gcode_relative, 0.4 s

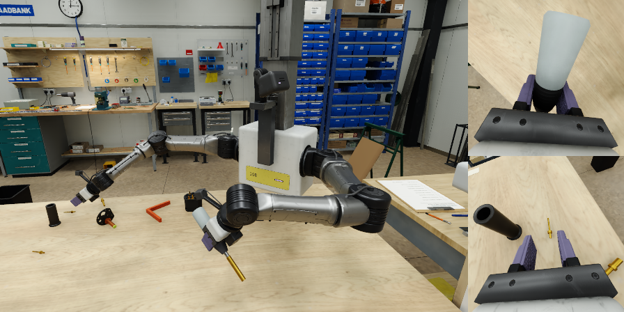R 505 -805 76, 42 -70 -58, -86 -52 1, 39. L 573 92 243, -10 -57 -82, -98 18 0, 37. Base. Camera 1063 489 689, -79 -53 -32, -56 83 -1

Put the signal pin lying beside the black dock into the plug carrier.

T1 G91 G1 X-0.8 Y-12.2 Z-7.2 A-0.7 B-0.4 C0.1 S39.2
T2 G91 G1 X0.0 Y0.0 Z0.0 A0.0 B0.0 C0.0 S0.0
